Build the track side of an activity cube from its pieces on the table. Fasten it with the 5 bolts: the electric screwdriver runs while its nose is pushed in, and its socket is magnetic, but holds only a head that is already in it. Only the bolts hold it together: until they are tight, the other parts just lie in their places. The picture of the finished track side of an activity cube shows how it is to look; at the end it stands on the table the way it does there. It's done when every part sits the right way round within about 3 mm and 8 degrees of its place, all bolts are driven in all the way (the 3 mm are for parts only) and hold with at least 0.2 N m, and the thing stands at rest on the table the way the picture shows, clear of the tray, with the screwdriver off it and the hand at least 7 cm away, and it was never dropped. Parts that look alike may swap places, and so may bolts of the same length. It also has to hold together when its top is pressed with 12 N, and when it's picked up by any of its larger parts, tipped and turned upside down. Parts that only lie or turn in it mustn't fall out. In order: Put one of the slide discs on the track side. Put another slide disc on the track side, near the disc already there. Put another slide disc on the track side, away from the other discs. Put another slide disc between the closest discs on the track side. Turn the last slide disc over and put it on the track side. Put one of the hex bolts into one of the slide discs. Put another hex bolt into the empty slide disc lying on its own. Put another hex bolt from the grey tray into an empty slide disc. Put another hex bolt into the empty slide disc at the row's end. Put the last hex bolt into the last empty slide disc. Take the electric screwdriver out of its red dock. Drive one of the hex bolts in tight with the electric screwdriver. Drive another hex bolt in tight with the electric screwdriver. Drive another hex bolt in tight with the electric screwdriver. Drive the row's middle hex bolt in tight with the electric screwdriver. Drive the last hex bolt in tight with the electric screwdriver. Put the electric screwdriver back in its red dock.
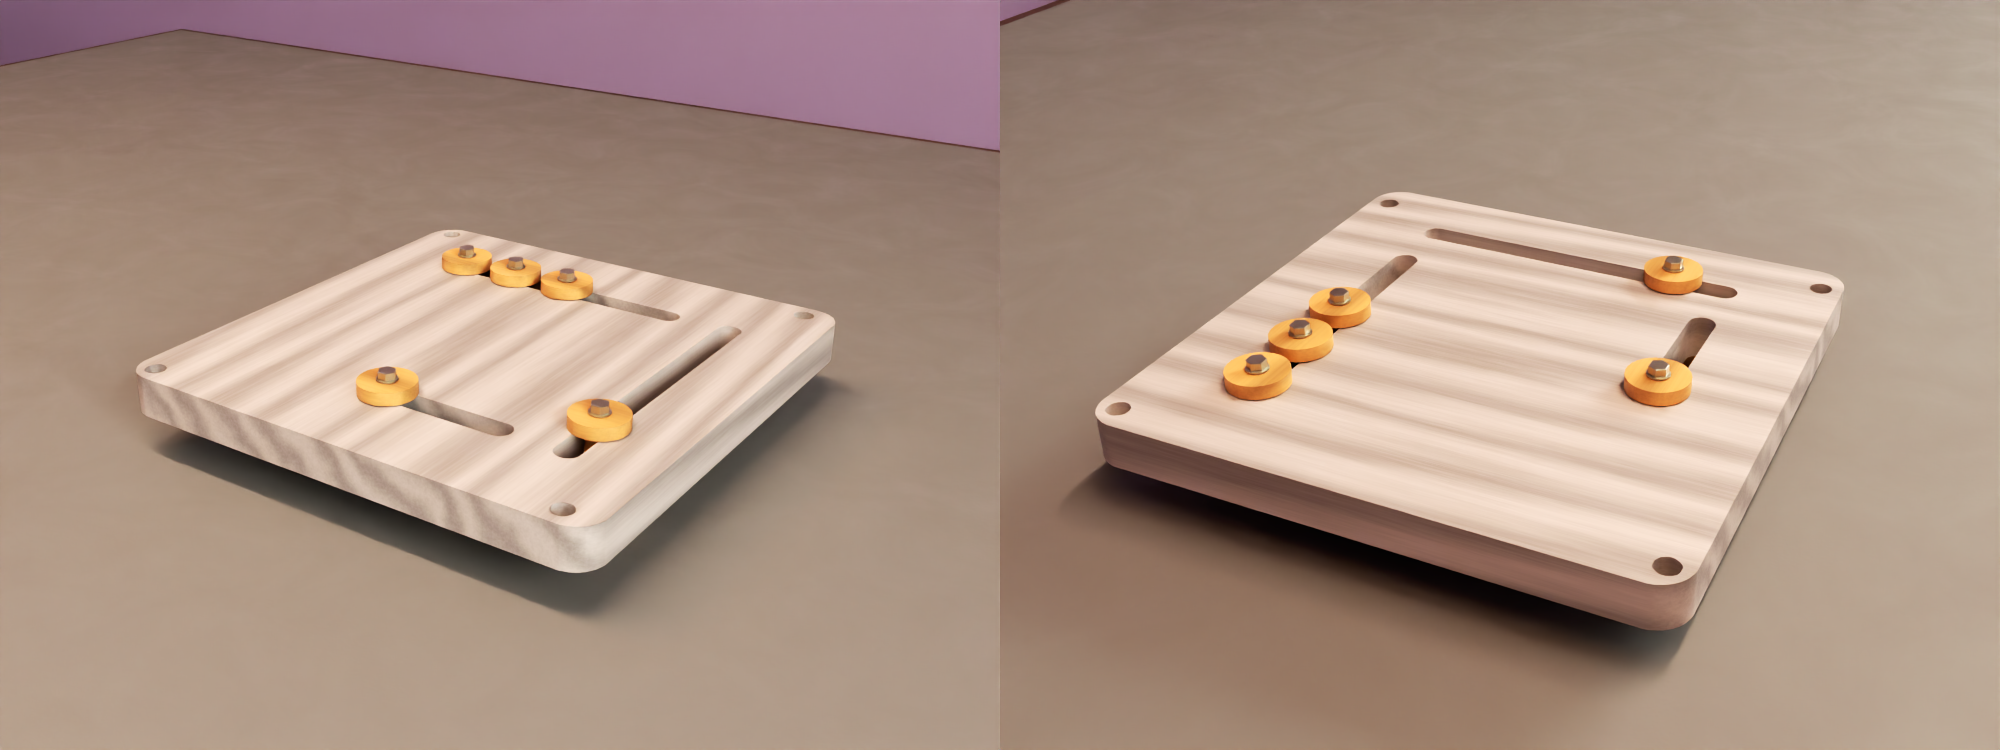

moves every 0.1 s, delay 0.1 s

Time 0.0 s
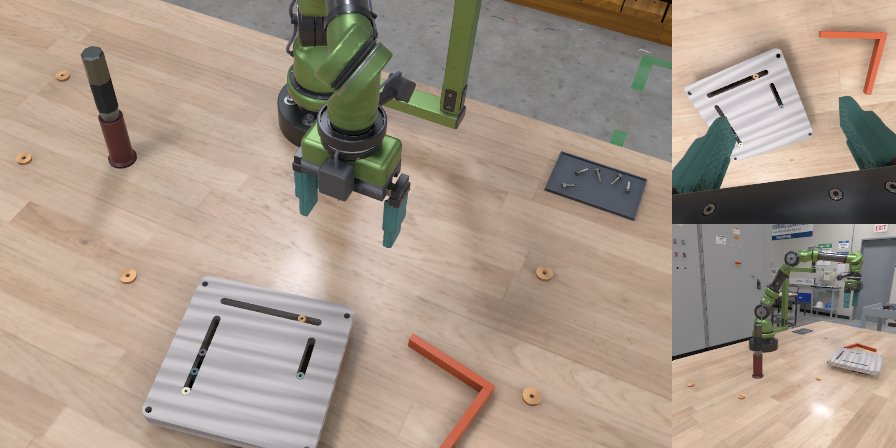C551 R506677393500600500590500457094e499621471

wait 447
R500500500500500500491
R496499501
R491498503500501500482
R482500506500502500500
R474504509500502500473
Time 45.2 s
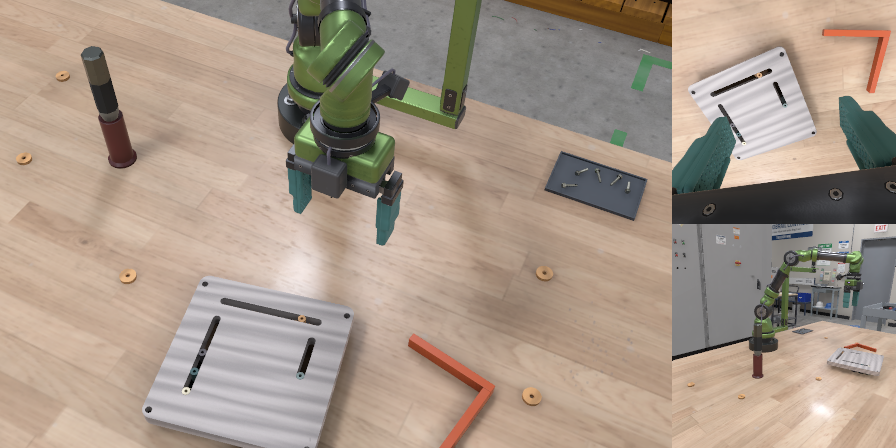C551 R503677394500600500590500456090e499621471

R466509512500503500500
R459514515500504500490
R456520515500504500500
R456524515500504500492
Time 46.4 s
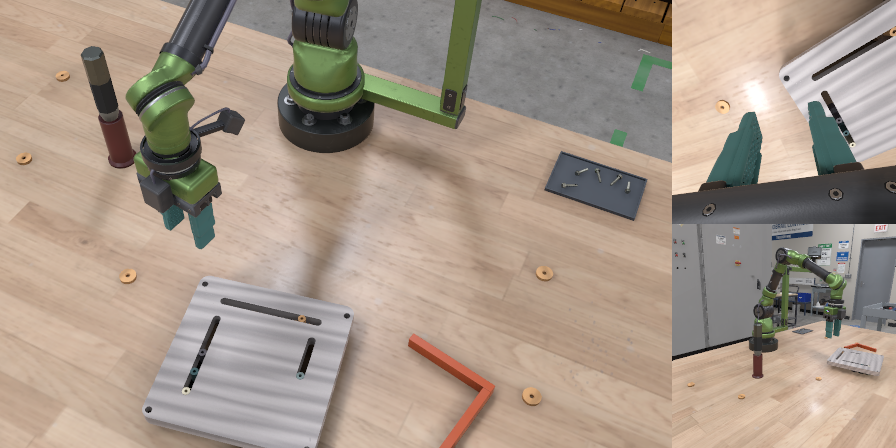C551 R452706412501600500581499442043e486619476

R461532513500504500500
R462534513500504501500
R465536512500503501500
R469537510500503500496
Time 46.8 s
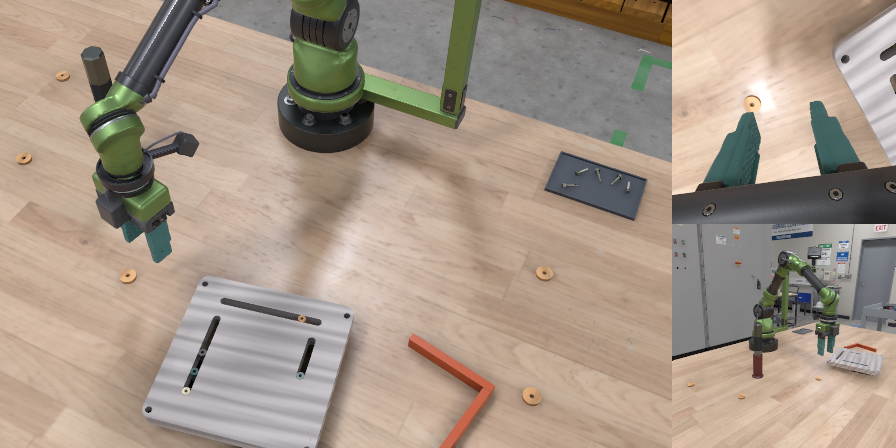C551 R435721417500600500578500437046e478624471

R475534507500502500500
R480530505500502501500
R487522503500501501506
R493514502
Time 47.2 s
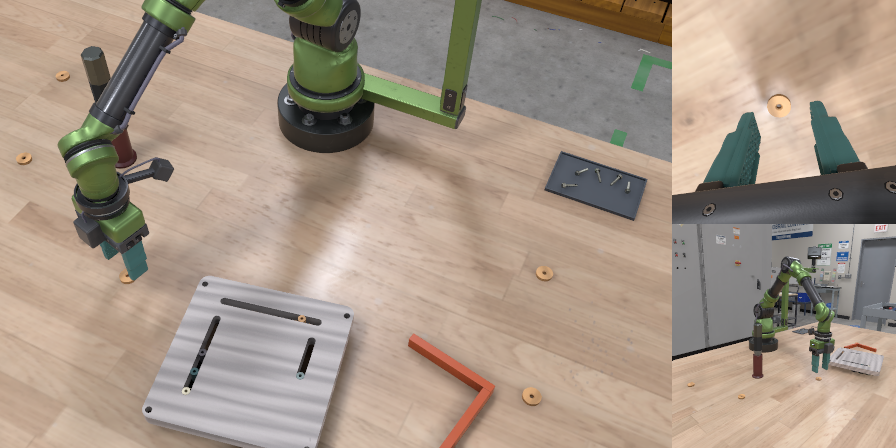C551 R425735420500600500576500435042e469630465

R498506500
R500502500
hold
hold
hold
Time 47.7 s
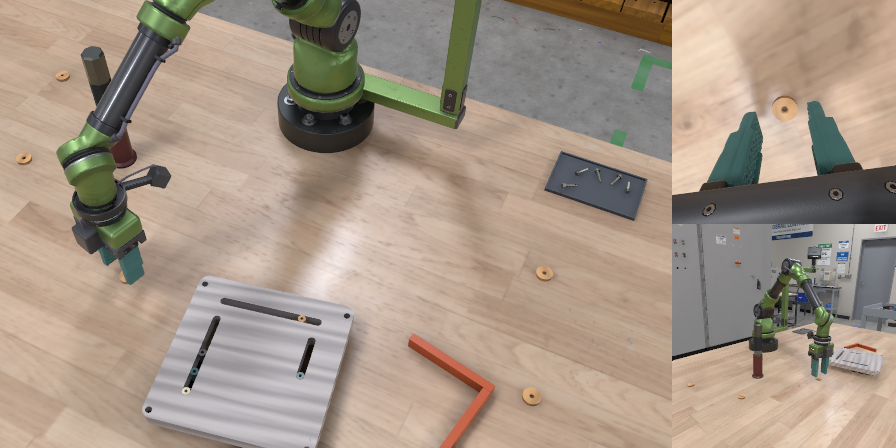C551 R424738420500600500576500435042e467632464

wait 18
R500500500500500500495
R500503500
R501507500500500500492
R501510500
R501512500
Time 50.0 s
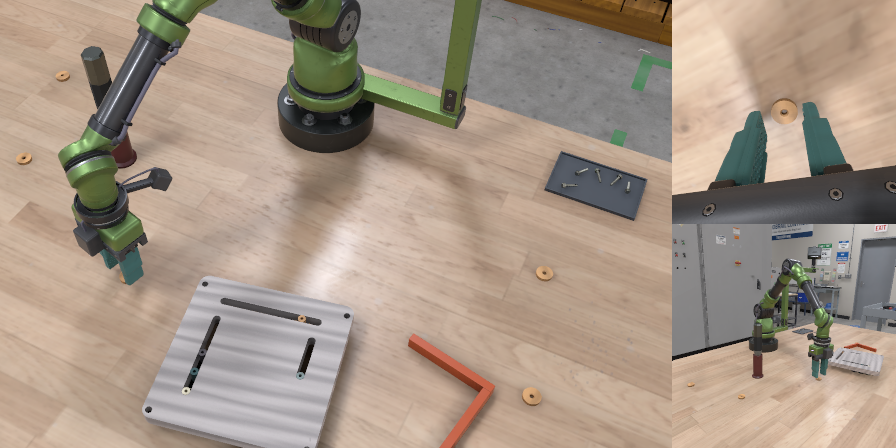C551 R424739420500600500576500435034e467633463

R501511500
R500507500
R500503500
hold
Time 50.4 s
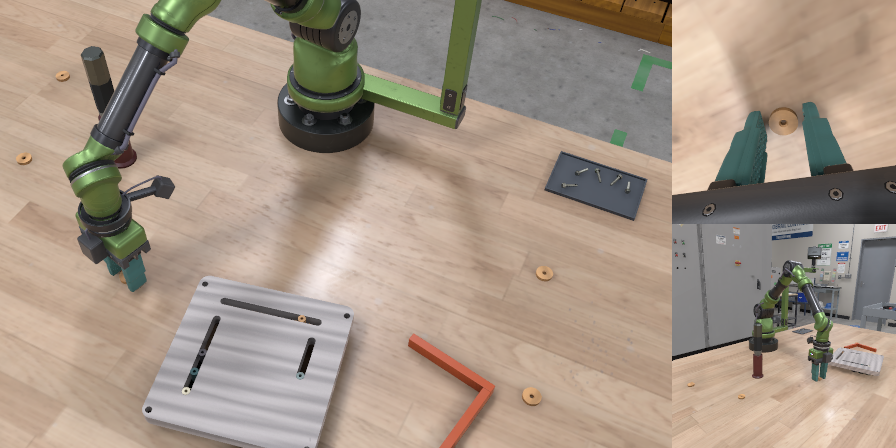C551 R424743420500600500576500435034e466635462

hold
R500500500500500500487
hold
hold
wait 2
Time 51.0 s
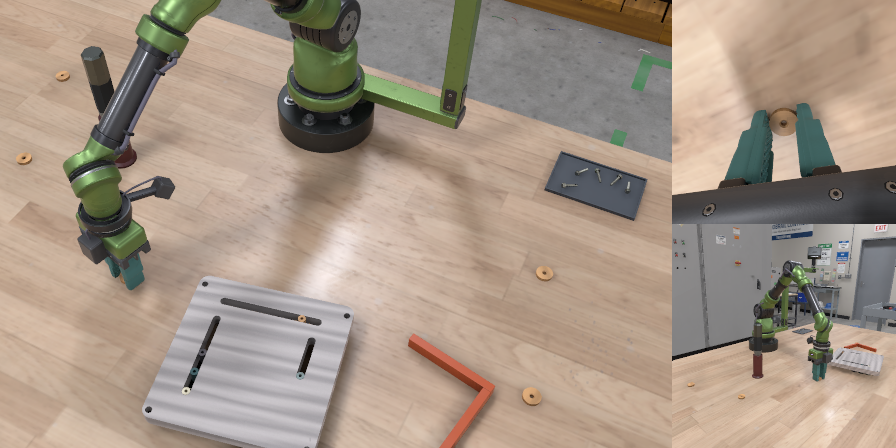C551 R424743420500600500576500435025e466635462

hold
R500500500500500500496
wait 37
R500499500
R501496498
R504492496500499500500
R509486490500497500500
R514482484500494500500
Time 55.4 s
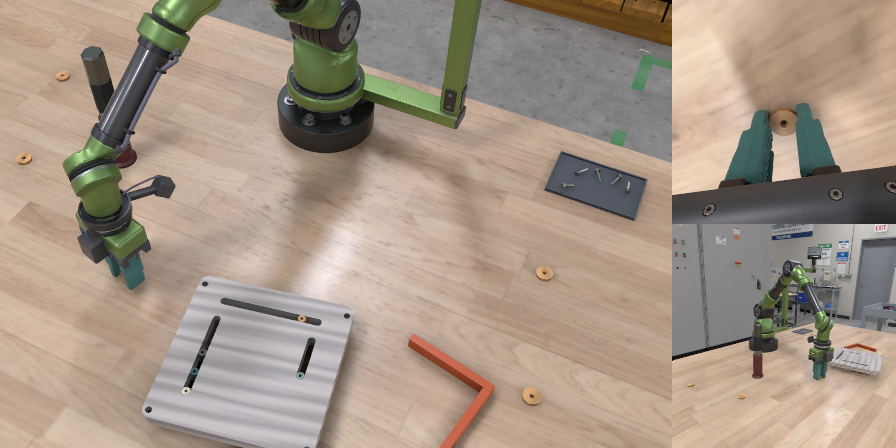C551 R425742419500600500576500435024e467634462

R521480477500491500500
R527481472500490500500
R531484466500488500500
R532487463500487500500
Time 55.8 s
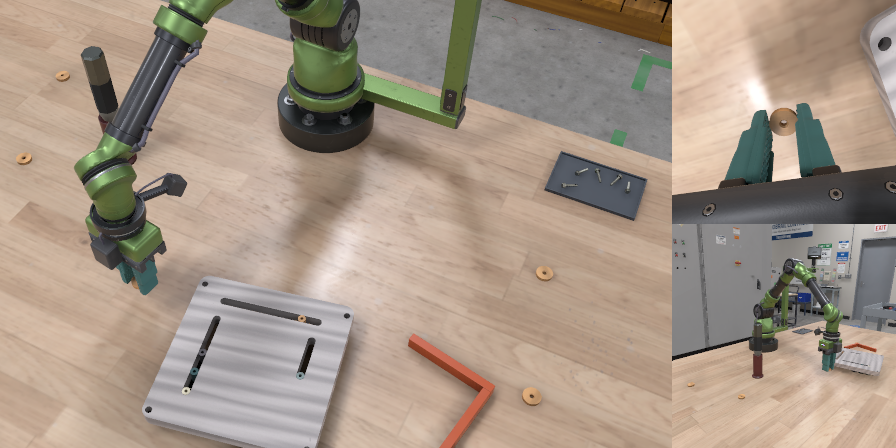C551 R433734410500600500583500445024e472632461

R532491462500487500500
R531494462500487500500
R530499465500488500500
R529502469499489500500
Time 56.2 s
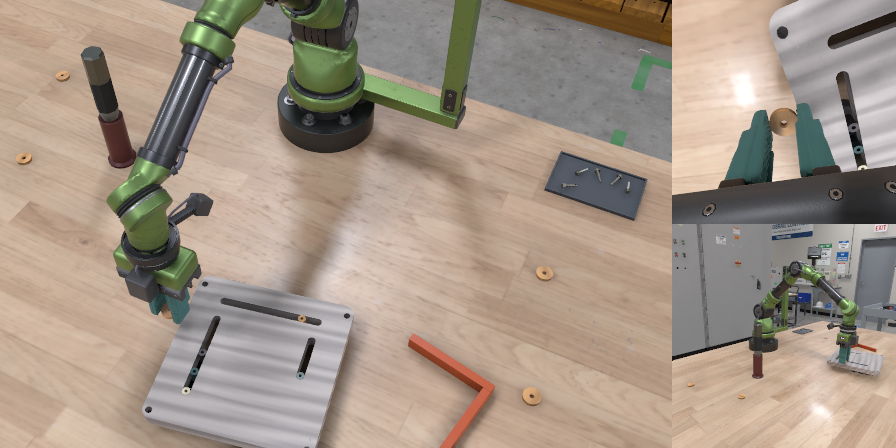C551 R447729394500600500592500462024e477635456

R523505476499492500500
R515507484500494500500
R508508491
R502507497
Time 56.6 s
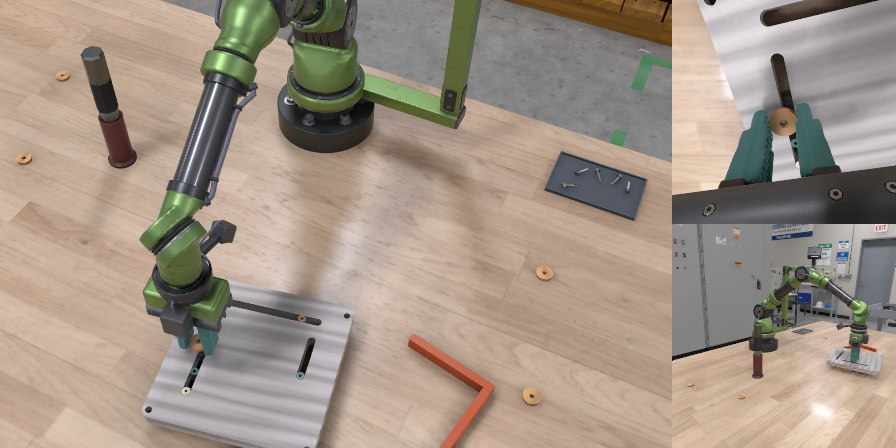C551 R457731384500600500597500474024e480640450

R500504499
R499502500
R500501500
hold
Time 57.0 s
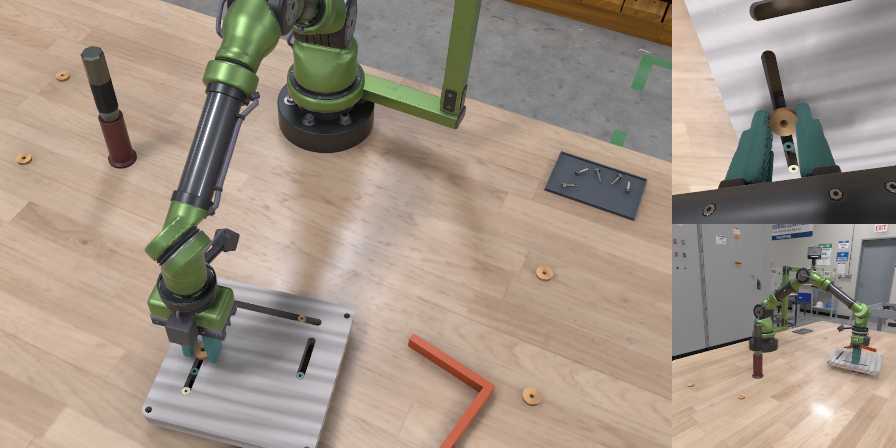C551 R458733383500600500597500475024e480641449

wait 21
R499500500
hold
R499501499
hold
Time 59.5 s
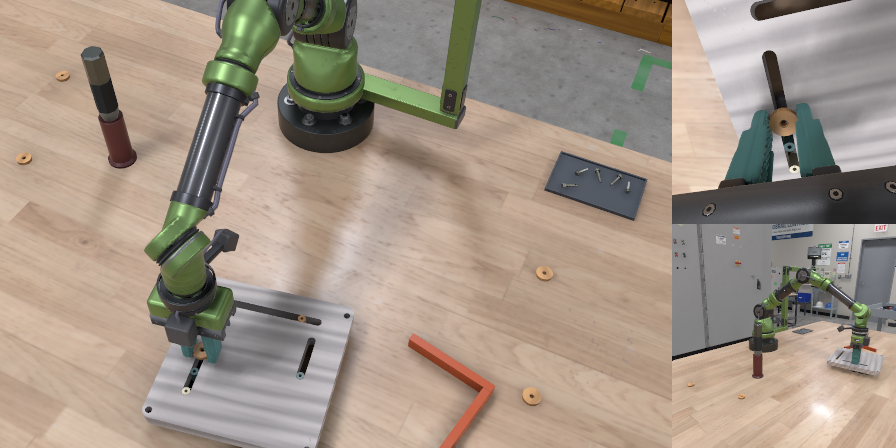C551 R458733383500600500597500475024e480641449

R500500500
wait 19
R500500500500500500514
R500500500500500500509
hold
hold
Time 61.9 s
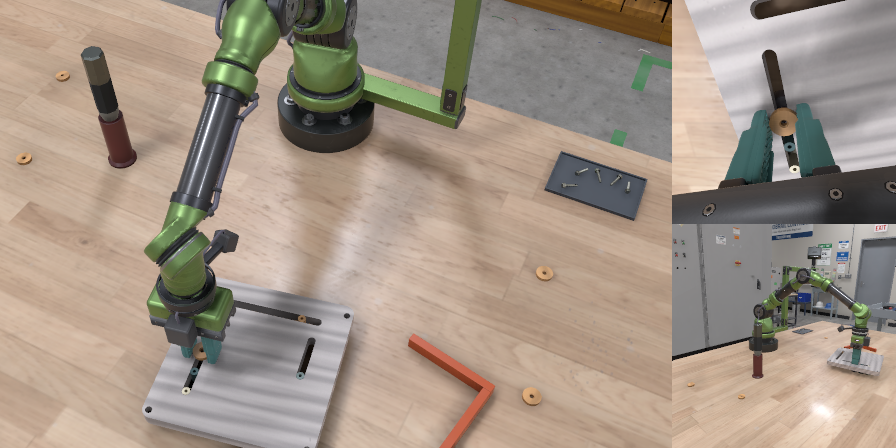C551 R458733383500600500597500475024e480641449

hold
hold
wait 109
R499497500
R498494502500500500504
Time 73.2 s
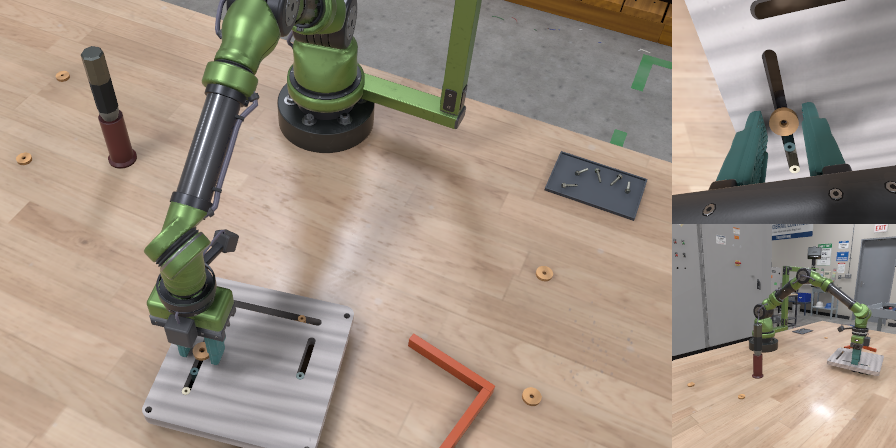C551 R458733383500600500597500475033e480641449

R494489507500502500500
R489485514500505500500
R481484522500508500500
R474484529500510499500
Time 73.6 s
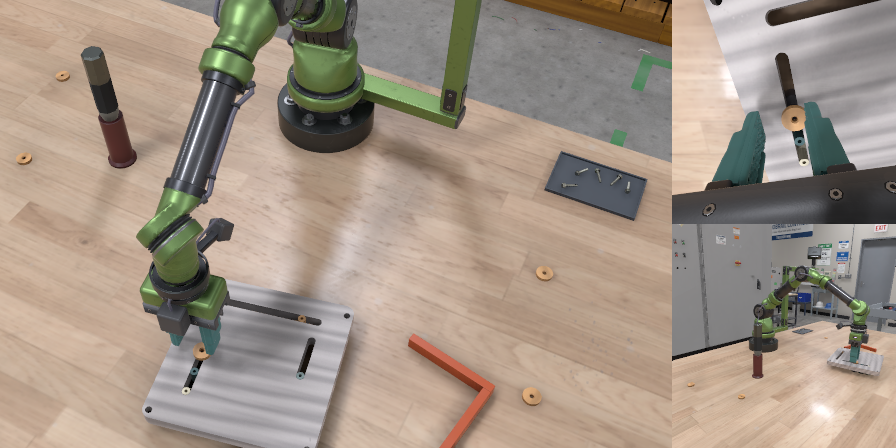C551 R455729386500600500596500472037e480638452

R468488534500512499500
R466492538500514500500
R466495539500514500500
R465496539501514500505
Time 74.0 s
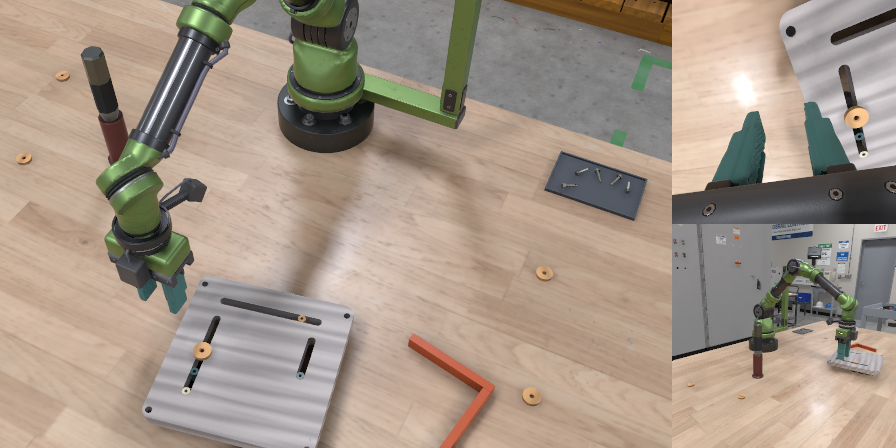C551 R442724400500600499589500455037e476631460

R465498538501514500500
R466499539500515500503
R467500539500514500500
R466500539500514500500
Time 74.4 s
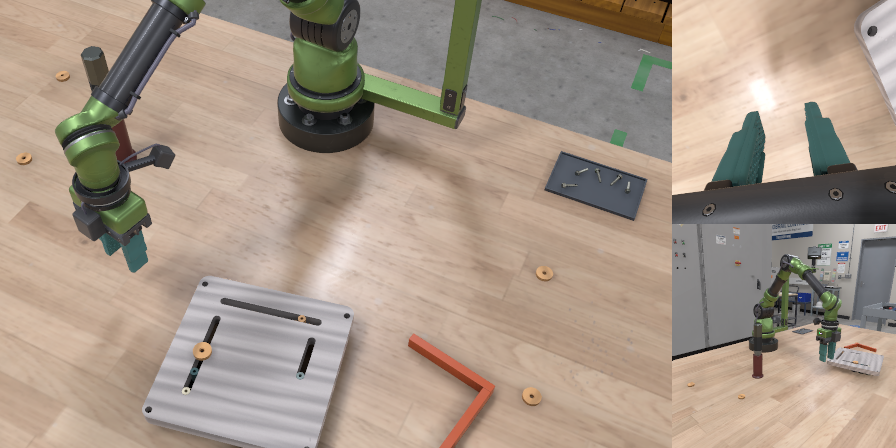C551 R427723416500600500578500437042e472627468

R466501539501514500500
R466501539501514500500
R466503539500514500500
R466504539500514500500
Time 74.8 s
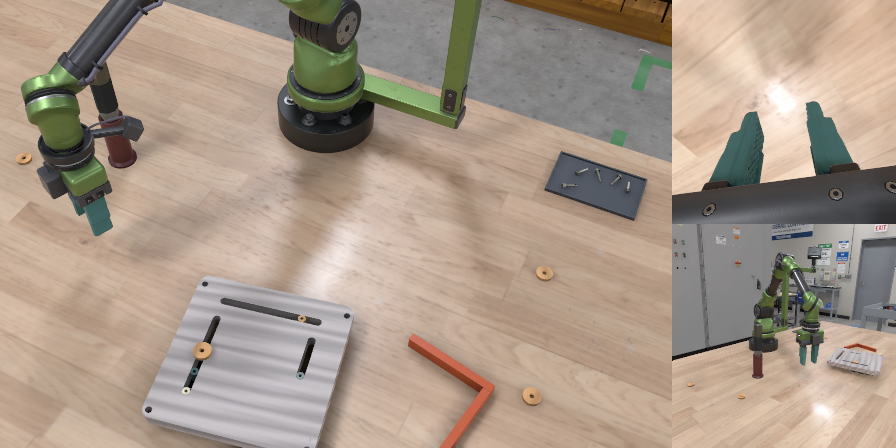C551 R412723433500600500563500422040e467627472

R466505539500514500500
R467505538500514500505
R467506539500514500500
R466507540500514500500
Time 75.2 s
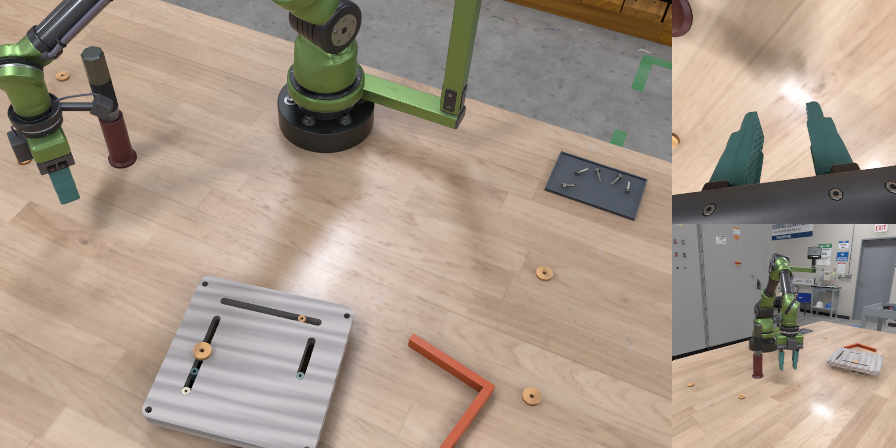C551 R397725450501600500545499411040e459629476

R465508540500514500497
R465509539501514501500
R468512537501514501500
R470515535500513500500
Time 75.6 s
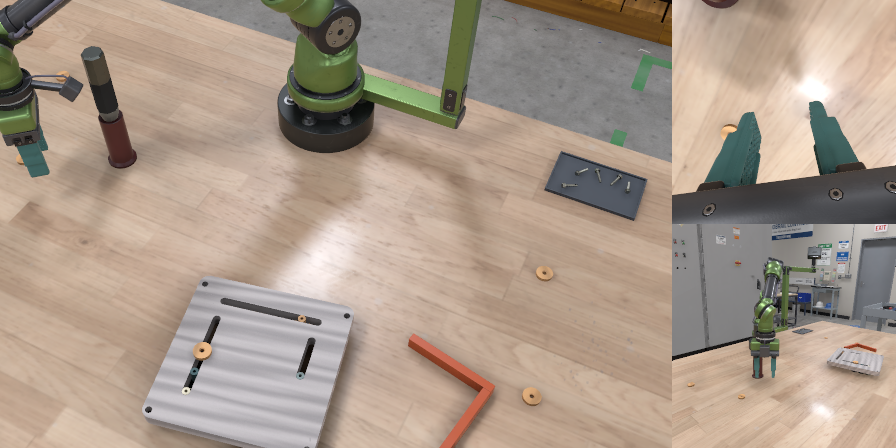C551 R382728466501600500526500403045e450634479

R474516529500510500500
R480516521500508501500
R487513513500505501500
R493510507
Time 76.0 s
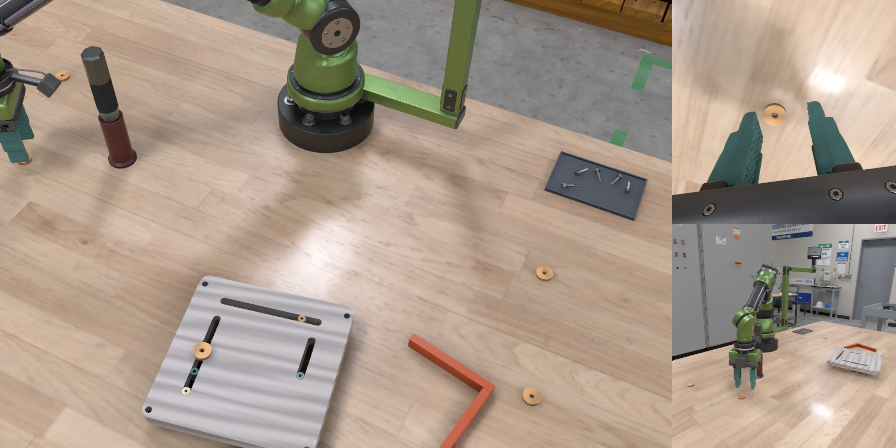C551 R371735479501600500510500400042e440642483

R497505503500501500500
hold
hold
hold
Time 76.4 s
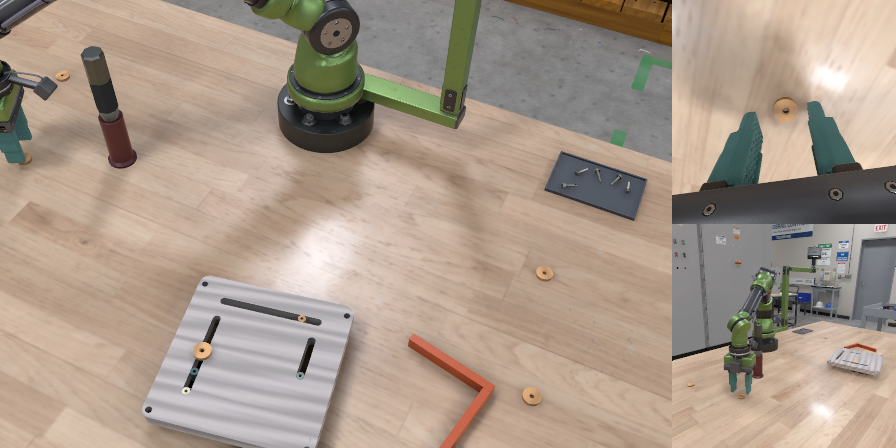C551 R369738481501600500507500400042e438644483

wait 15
R500500500500500500495
R500503500
R500506500500500500492
R500510500
R500512500
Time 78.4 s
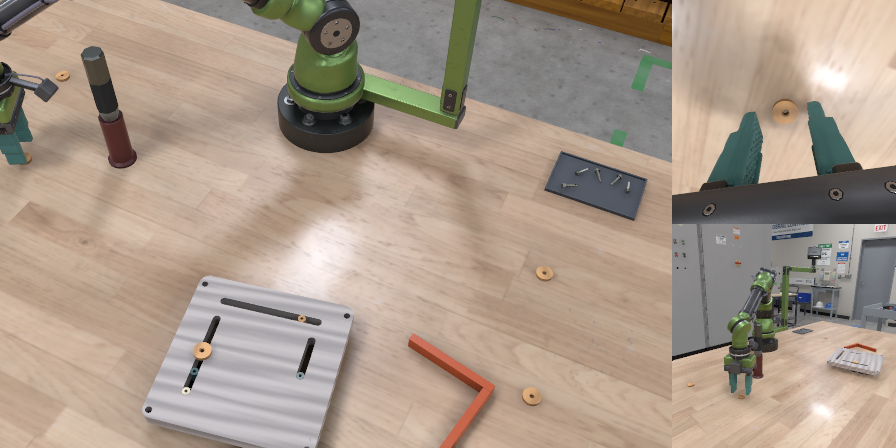C551 R369739481501600500507500400042e438645483

R500511500
R500507499
R500504499
hold
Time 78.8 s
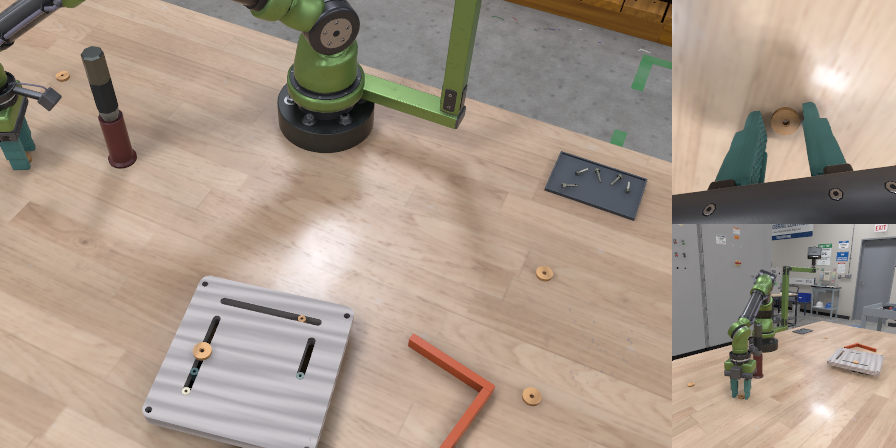C551 R369743481501600500507500400034e436647483

hold
R500500500500500500487
hold
hold
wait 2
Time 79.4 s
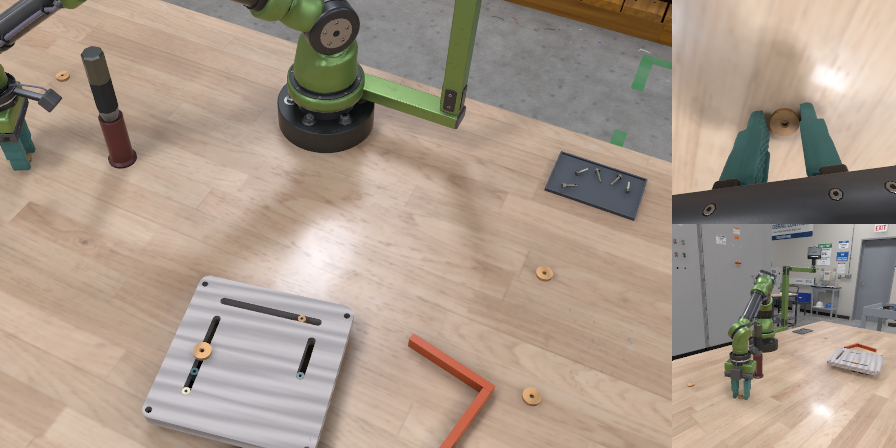C551 R369743481500600500507500400025e436647483

hold
hold
R500500500500500500496
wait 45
R501498499
R502495498500499500500
R505490493500498500500
R510486486500497500500
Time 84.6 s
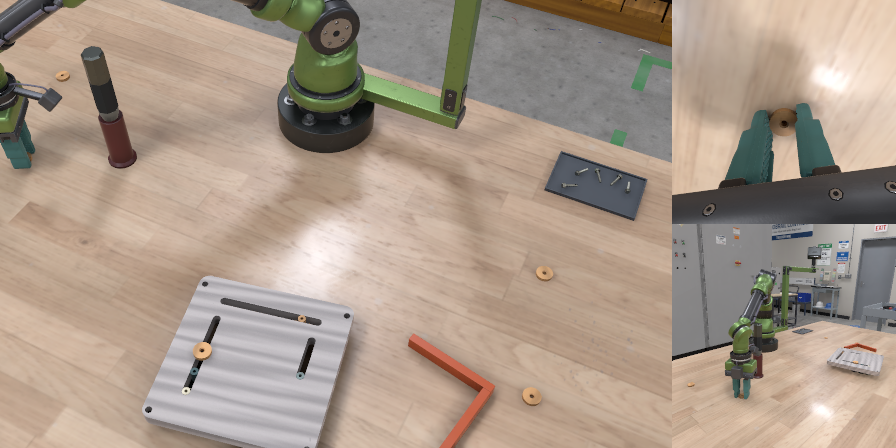C551 R370742480500600500508500400024e437646483

R517483478500495500500
R523482470500492500500
R526483464500491500500
R528486461500490499500
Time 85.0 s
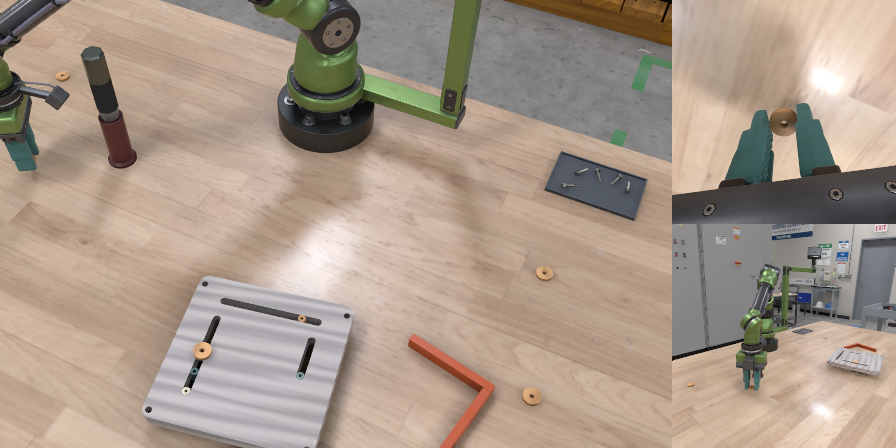C551 R377736471500600500515500401024e444640480

R529489460500490499500
R530491459500490500500
R531491459500490500500
R531490459500490500500
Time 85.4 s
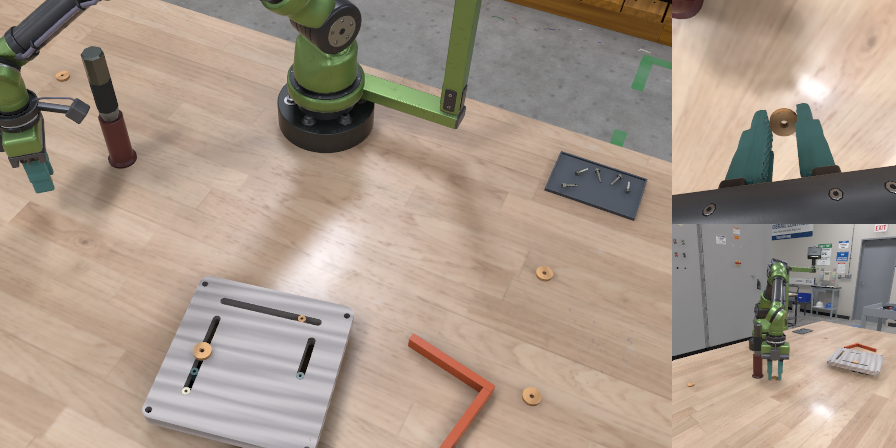C551 R389730454500600500530500405024e453634475

R530492459500489499500
R530494459500489499500
R531496459500490500500
R532495458500490500500
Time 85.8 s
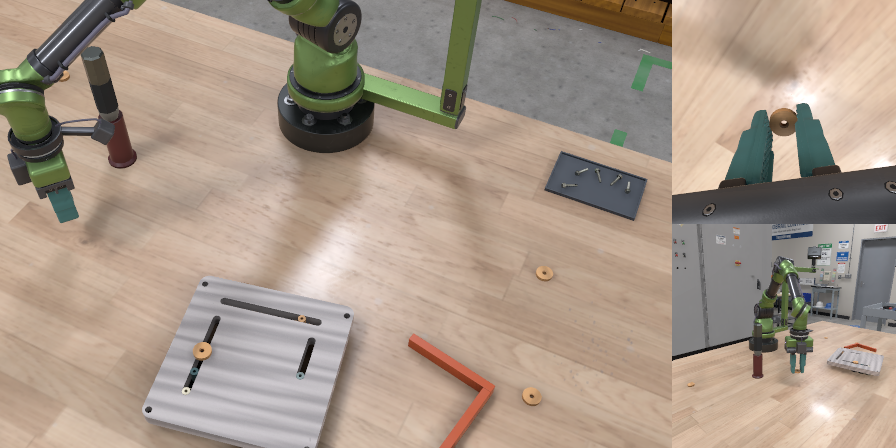C551 R403727437501600500545500410024e461631470

R532495458500490500500e517501485
R531496458499489500500
R531497459499489500500
R530497459500490500500
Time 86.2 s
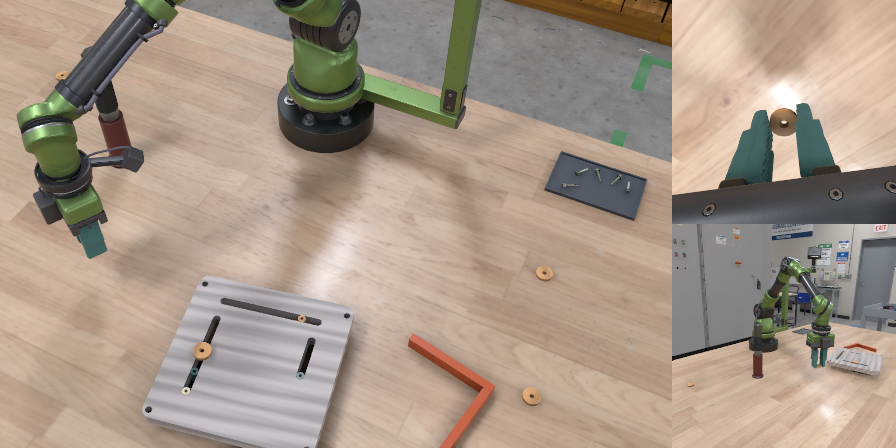C551 R417725419500600500558500418024e468631464

R529498459500490500500
R528499459500490500500
R528500460500489500500
R529501459500489500500
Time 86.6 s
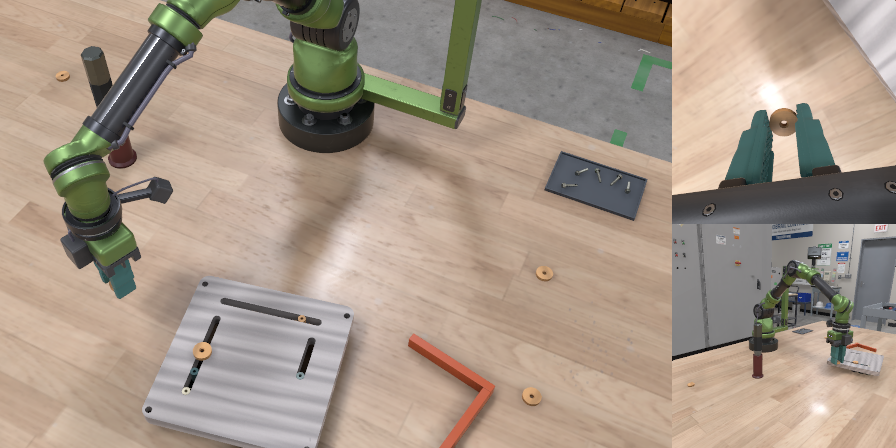C551 R429724401500600500570500428024e472635458

R530502458499490500500
R530505459499490500500
R529508461500490500500
R527511464500491500500
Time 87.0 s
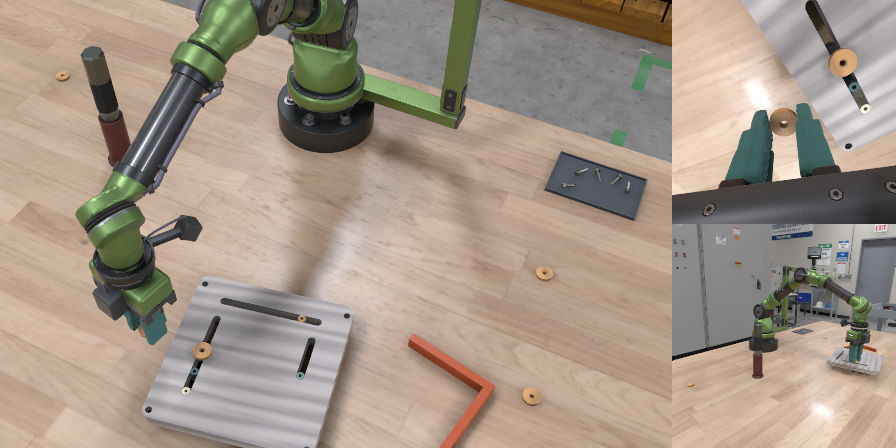C551 R442725384500600500580500440024e476642449

R522513470499492500500
R517514477499494500500
R511512485
R506510492500498500500
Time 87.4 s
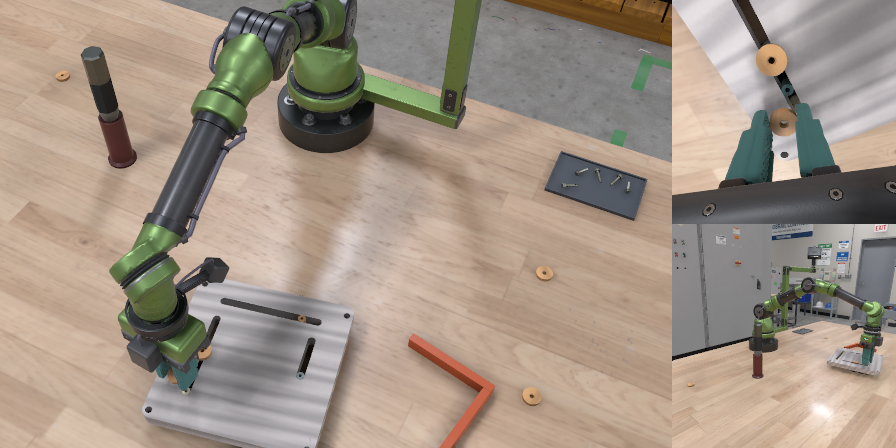C551 R452730371500600500587500450024e479653441

R502507497
R500505499
hold
hold
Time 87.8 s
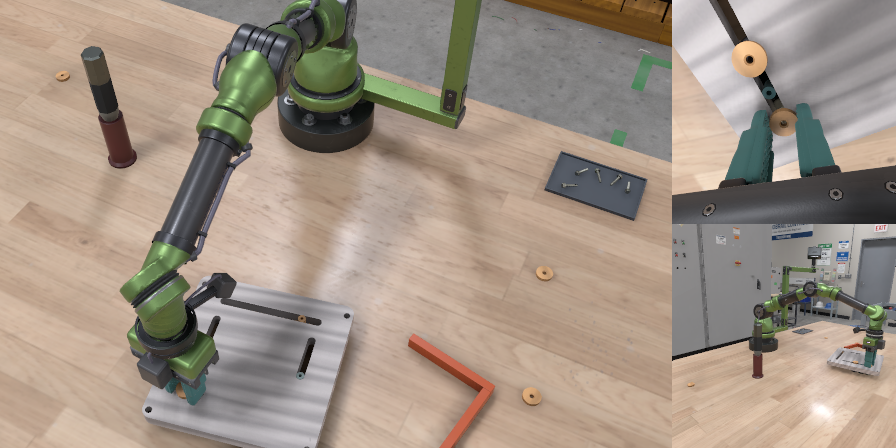C551 R454733369500600500587500452024e479656439

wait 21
R499501500500500500515
R499501500500500500509
hold
hold
hold
hold
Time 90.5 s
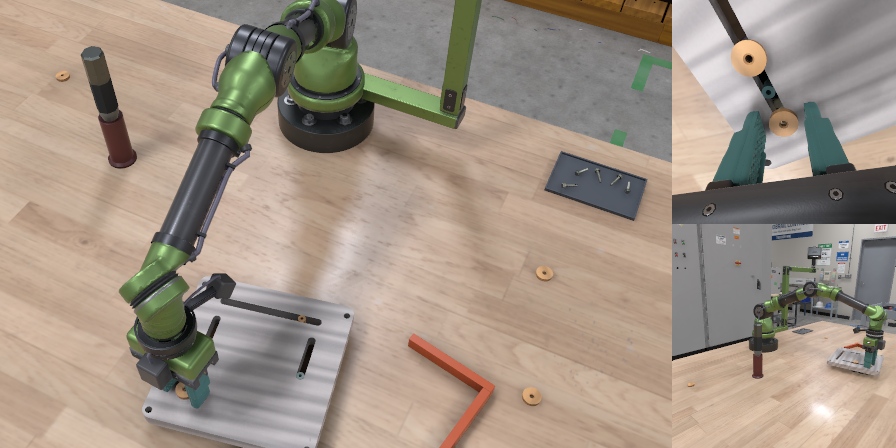C551 R454734369500600500588500452039e479656439

hold
hold
hold
hold
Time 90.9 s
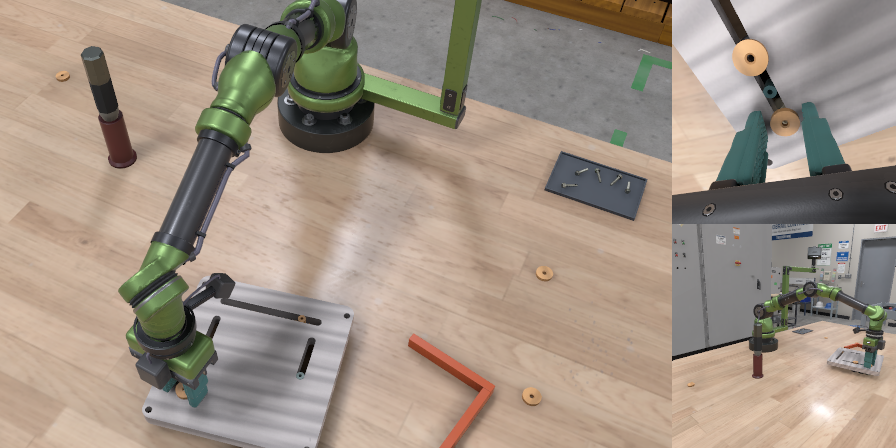C551 R454734369500600500587500452033e479656439

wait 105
R501499500
R503495501
R508489503500498500505
R515485507500494500500
R525484511500490500503
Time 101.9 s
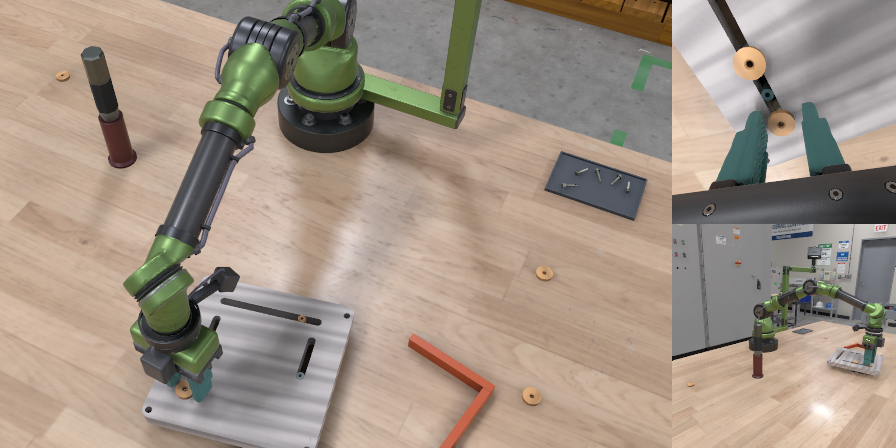C551 R456731370500600500589500453033e480654440

R535484515500487500500
R543486518500485500500
R548490520500483500500
R550494520501482500500
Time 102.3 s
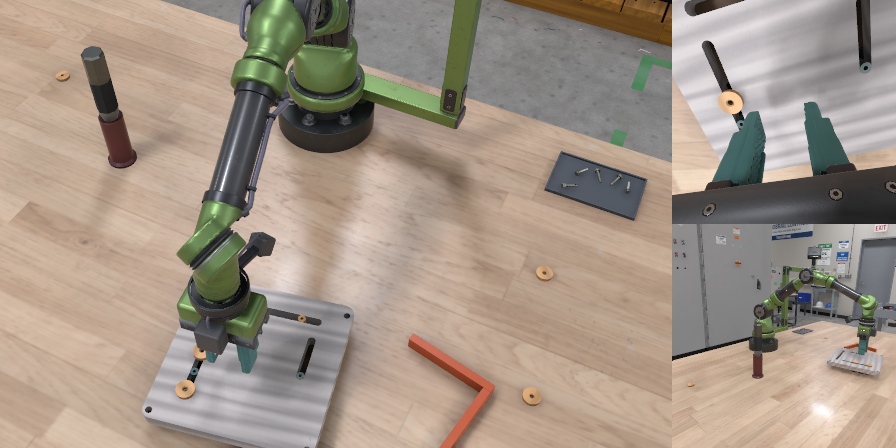C551 R472724377500600500596500472036e487641447

R551496521501481500500
R550498521501481499503
R549499520500482499500
R548500519500482500504
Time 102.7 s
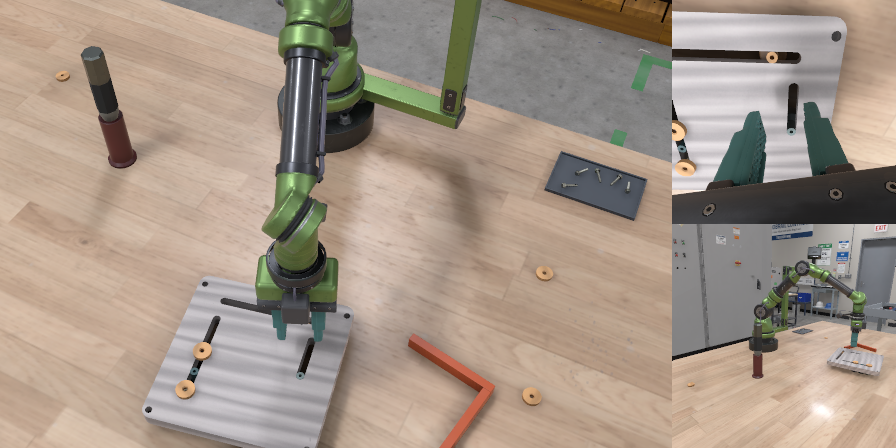C551 R493723386500600500600500500036e494632455

R548500520500482500500
R548501520501482500500
R549502520501482500500
R549502520500481500500
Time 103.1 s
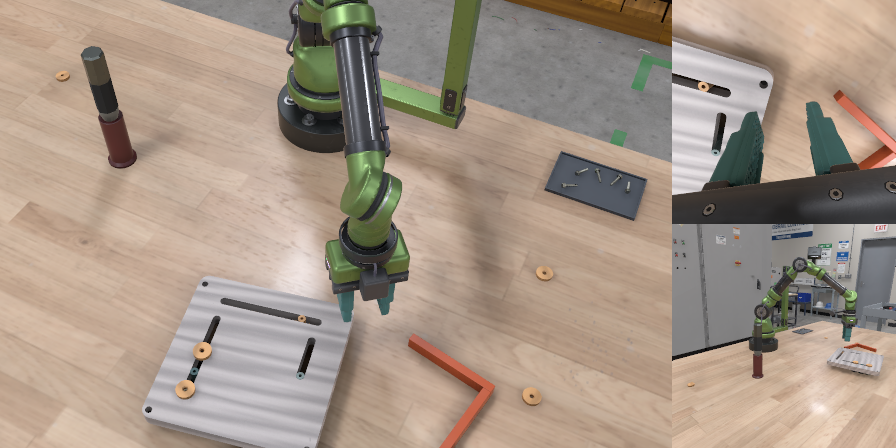C551 R514723395500600500596500527040e501628460

R550502521500481500500
R551503521500482500505
R551505521500482500500
R550505521500482499500
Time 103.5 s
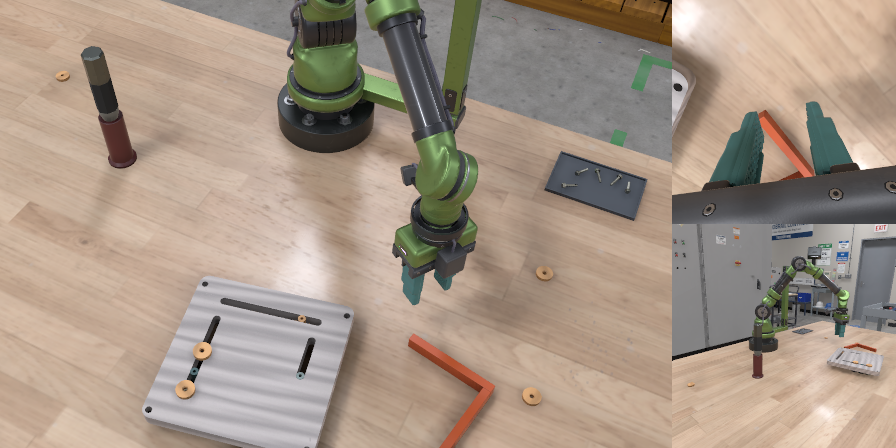C551 R536724404500600500585501552040e507626464

R551506522501482499500
R551507522501482500497
R550509522500482500500
R547511520500482500500
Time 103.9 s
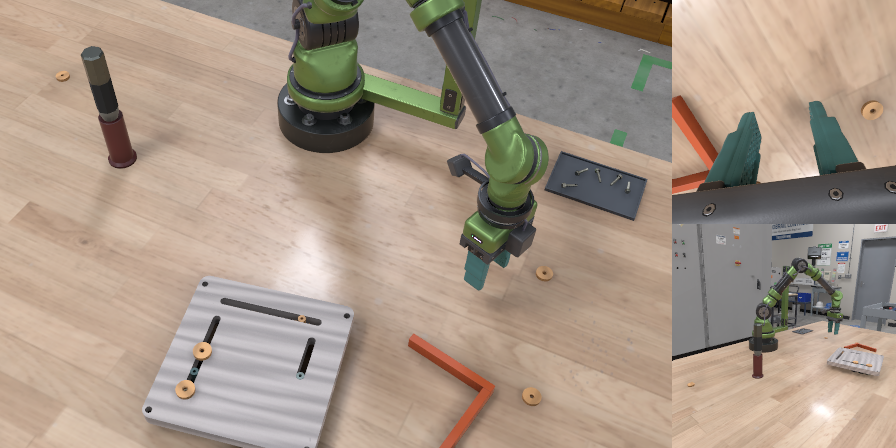C551 R557727414500600501568500573045e515628464

R545515519500483500507
R539517516500485499500e517514491
R531517513500488499500
R521514509500492500500e508512490
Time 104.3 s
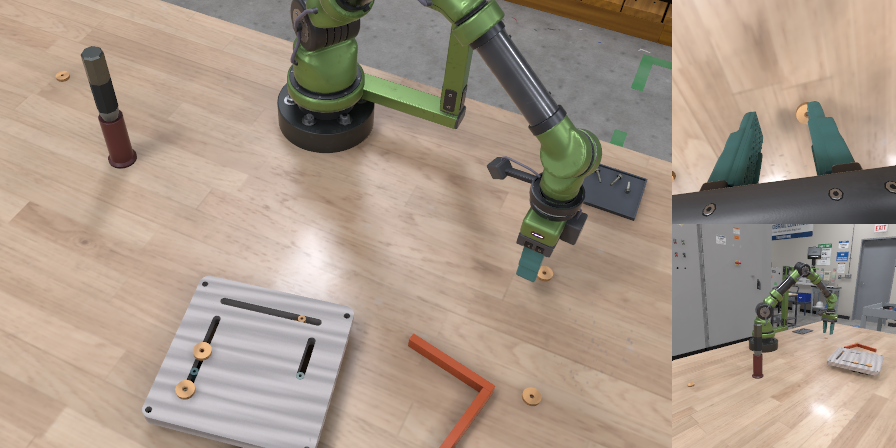C551 R575734421500600501549500587042e524633462

R512511505500496500500
R505507501
R502503501
hold
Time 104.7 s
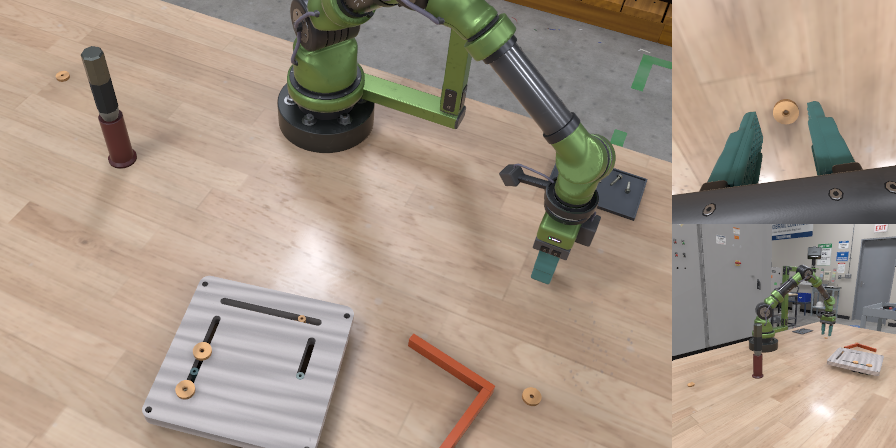C551 R580738423500600501544500590042e527637459

hold
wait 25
R500502500500499500495
R501505500
R501508500500500500492
